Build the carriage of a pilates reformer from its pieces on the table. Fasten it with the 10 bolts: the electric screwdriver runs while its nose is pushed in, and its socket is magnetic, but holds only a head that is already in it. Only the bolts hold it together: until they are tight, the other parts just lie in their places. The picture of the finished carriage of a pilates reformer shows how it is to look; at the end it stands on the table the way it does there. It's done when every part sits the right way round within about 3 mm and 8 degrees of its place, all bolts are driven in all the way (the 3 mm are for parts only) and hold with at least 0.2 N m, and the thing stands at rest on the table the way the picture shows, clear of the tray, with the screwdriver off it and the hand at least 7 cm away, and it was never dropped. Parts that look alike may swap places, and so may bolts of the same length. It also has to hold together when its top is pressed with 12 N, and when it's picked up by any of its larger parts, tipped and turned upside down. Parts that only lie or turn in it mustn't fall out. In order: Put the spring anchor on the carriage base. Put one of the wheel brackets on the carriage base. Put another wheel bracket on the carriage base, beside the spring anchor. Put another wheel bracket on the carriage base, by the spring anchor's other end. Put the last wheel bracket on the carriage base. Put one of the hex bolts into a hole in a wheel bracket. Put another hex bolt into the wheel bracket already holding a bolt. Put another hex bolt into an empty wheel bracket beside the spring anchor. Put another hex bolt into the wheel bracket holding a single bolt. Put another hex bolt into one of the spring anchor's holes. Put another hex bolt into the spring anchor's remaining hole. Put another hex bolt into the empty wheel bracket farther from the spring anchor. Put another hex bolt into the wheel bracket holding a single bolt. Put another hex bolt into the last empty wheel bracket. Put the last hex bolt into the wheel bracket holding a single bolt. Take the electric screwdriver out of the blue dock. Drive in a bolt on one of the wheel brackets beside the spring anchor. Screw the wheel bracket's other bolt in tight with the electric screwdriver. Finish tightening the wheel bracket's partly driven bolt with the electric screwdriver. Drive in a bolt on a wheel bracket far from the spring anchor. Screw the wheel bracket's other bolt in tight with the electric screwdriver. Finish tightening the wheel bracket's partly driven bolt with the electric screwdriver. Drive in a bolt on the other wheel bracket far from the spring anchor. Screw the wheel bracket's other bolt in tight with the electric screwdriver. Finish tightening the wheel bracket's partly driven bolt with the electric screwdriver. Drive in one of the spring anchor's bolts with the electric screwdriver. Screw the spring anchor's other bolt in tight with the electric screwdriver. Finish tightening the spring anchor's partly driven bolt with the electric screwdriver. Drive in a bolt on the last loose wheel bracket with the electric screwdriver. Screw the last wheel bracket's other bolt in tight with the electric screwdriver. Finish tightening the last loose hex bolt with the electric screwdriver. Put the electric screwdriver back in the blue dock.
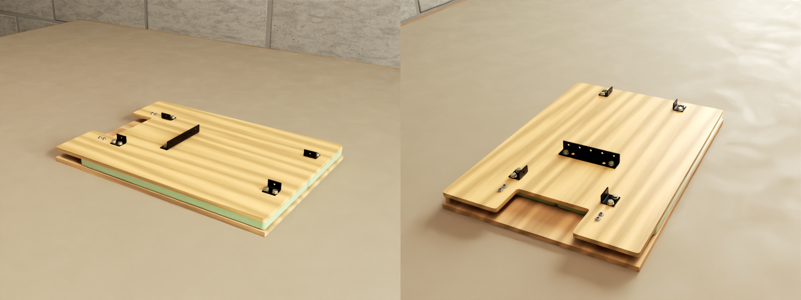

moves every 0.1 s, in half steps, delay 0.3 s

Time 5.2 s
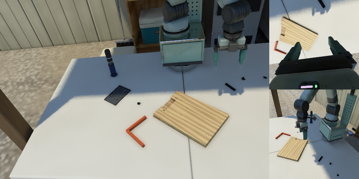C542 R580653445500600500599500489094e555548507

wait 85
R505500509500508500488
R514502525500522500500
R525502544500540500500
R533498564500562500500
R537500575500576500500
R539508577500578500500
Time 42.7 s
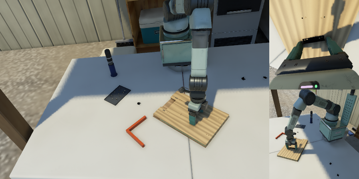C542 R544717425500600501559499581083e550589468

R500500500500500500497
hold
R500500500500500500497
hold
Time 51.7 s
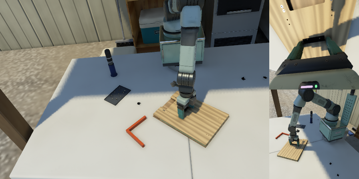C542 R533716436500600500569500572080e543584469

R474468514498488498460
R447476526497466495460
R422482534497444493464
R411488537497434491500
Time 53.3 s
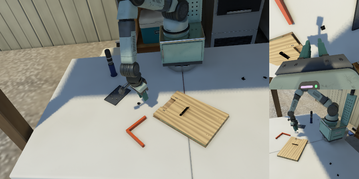C542 R478707462516598515434500575027e482580494

hold
hold
hold
hold
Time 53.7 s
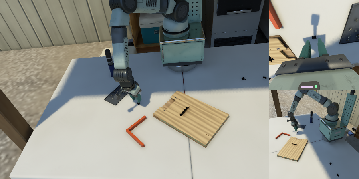C542 R470713465515597519422500562027e474588497

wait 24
R502504500500496500500
R504512503500492500500e491510503
R504520503500490500500
R502526500500492500500e486524500
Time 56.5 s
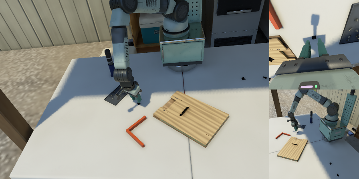C542 R470713465515597519422500562027e474588497

R502528500
R502524502500498500500
R502518500
R498512500
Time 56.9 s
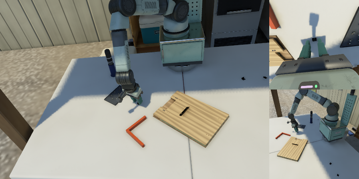C542 R471718465514597520418500557027e471593497

R498508500
hold
R500502500
R500500500500500500497
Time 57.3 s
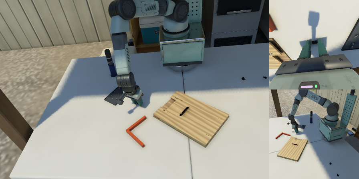C542 R471721465513597520418500557027e471595496

R500500500
hold
R500500500500500500497
hold
R500500500500500500497
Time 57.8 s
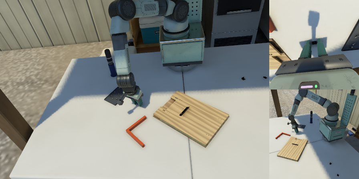C542 R471721465513597520418500557024e471595496

hold
R500500500500500500497
hold
R500500500500500500497
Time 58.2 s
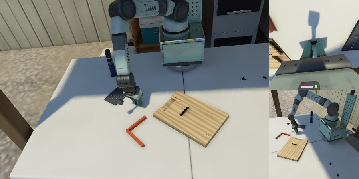C542 R471721465513597520418500557018e471595496

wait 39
R500498500
R500486500
R500472500
R500460500
R505452497498504500500
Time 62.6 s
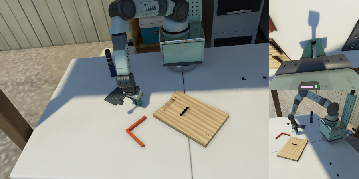C542 R471721465513597520418500557016e471595496

R523448485493524505500
R539448474488548512500
R543462470485560516500
R539478470485564518500
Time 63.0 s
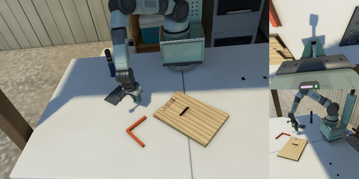C542 R472712465514597518420500560016e474585499

R537486471489568521500
R535488473490570523500
R532490475494570525500
R530494476498566524500
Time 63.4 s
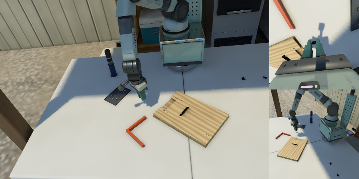C542 R479705459507600505449500586016e484576497

R530494476500566524500
R531496481502566525500e632514446
R533498481506566523500
R535498481510566524500
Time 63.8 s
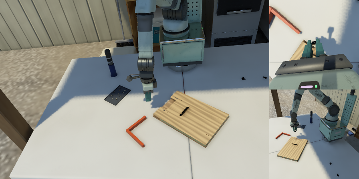C542 R487703453490599500500500600016e507571485

R530498487513564522500
R533498485513564520500
R534498487518564517500
R534500489518562513500
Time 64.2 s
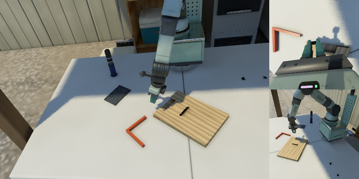C542 R494702449475596514549500587016e533576474

R536500489521562511500
R538498488521562511500
R538500488521562507500
R540500488522562503500
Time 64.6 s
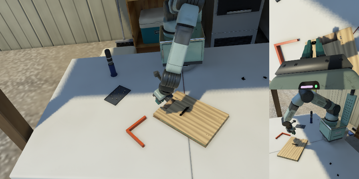C542 R501701446476590537584500555016e544586468

R541498486522562501500
R543498484522560499500
R543498484523560495500
R543496482521558493500
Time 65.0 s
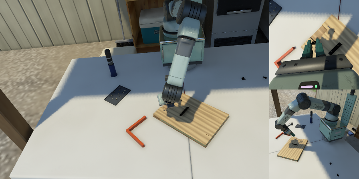C542 R510701443494581559599500510016e542600463

R542498480520558491500
R542500480518558491500
R542500478516558488500
R542500476514556486500
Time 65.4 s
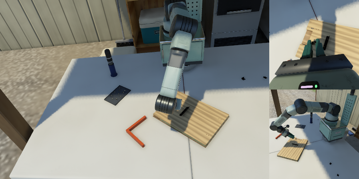C542 R520700439524569568594500466016e533612460

R542504474513556484500e469516503
R541506472513556484500
R539508470511556483500
R541512468509556483500
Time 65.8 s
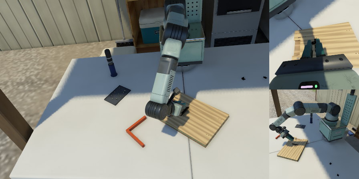C542 R530700433561556556567500426016e523620460

R542522466505552483500
R535534469502544484500
R523540481502528490500
R509534493500510498500
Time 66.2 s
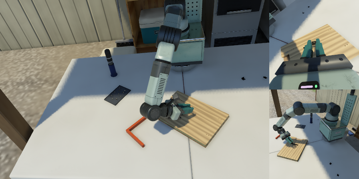C542 R538702427584544533536501407016e518620461

R502522500
R500508500
hold
hold
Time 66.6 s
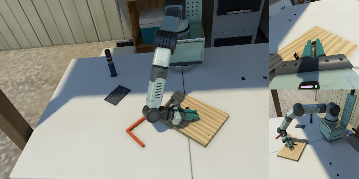C542 R544710423592537515515501401016e515626461

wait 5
R500502500
R500508502
R500512502
R500512500
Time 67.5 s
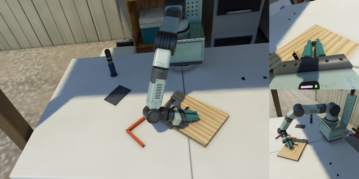C542 R544710423592537514515501401016e515626461

R500510500
R500508500
hold
R500504500
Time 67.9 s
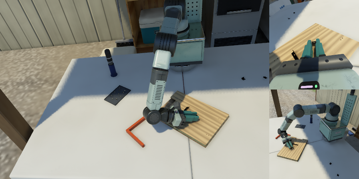C542 R544713423592537514515501401016e515628461

hold
R500502502
hold
hold
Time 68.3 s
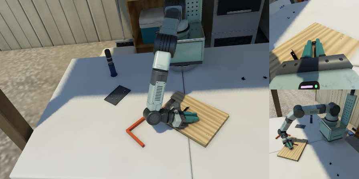C542 R544714423592537514515501401016e515629461

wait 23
R502502500500500500511
hold
hold
hold
hold
hold
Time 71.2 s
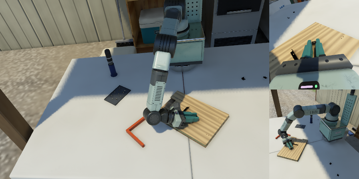C542 R544714424592537514515500401022e515629461

R500498500
R500492500
R500484498
R500476498
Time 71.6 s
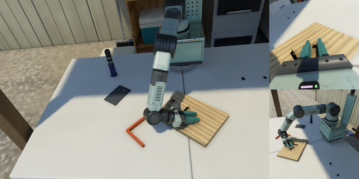C542 R544714424592537514515500401027e515629461

R498468498500498500500
R498468500499492504500e515474496
R499472506499482506500
R501482508496468512500
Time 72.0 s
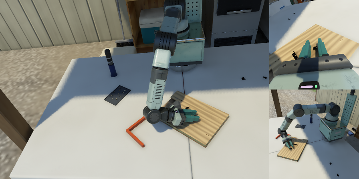C542 R544709423592537515516500401027e515625461

R499492508493454517500
R498496510491448517500
R496500510491446517500
R495500507489446517500
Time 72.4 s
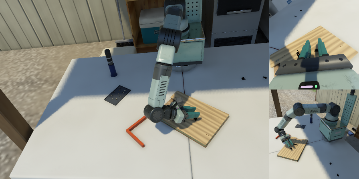C542 R544705424585544530533500406027e519622460

R495502507487446516500
R495504509486446514500
R493504507484444512500
R493502503480442509500
